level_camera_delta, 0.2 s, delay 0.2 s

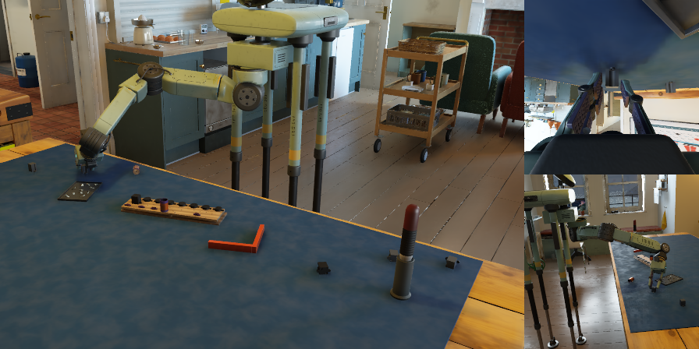R -625 672 1743, -39 61 69, -87 0 -49, 30. Base. Camera 707, 1 37 93, 100 -2 0

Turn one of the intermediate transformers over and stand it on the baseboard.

R498471503483500490504
